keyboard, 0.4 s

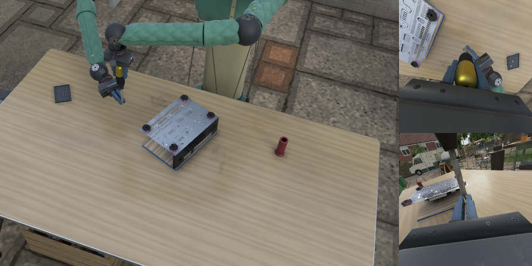R -252 1415 1344, 60 9 -80, -80 1 -60, 6. L -247 1246 1339, 0 100 0, -95 0 31, 37. Base. Camera 1554, 6 77 64, 100 -7 0

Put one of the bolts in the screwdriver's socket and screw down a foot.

R> z2 L> r11 w1 x35
